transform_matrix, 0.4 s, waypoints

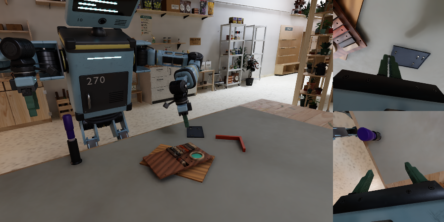R 338 -331 282, 0 0 -100, 100 -7 0, 85. L 420 312 86, 13 17 -98, -77 64 1, 6. Base. Camera 1142 -281 472, -80 51 -31, 55 83 -3
right matrix: 0.072 0.997 -0.003 0.338 0.997 -0.072 0.000 -0.331 -0.001 -0.003 -1.000 0.282; gripper: 0.085
left matrix: -0.623 -0.771 0.131 0.420 -0.752 0.637 0.170 0.312 -0.215 0.008 -0.977 0.086; gripper: 0.006
base: 0.000 0.000 0.000

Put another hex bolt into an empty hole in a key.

right matrix: 0.072 0.997 -0.003 0.338 0.997 -0.072 0.000 -0.331 0.000 -0.003 -1.000 0.282
left matrix: -0.619 -0.773 -0.141 0.466 -0.756 0.634 -0.160 0.255 0.213 0.008 -0.977 0.085; gripper: 0.000
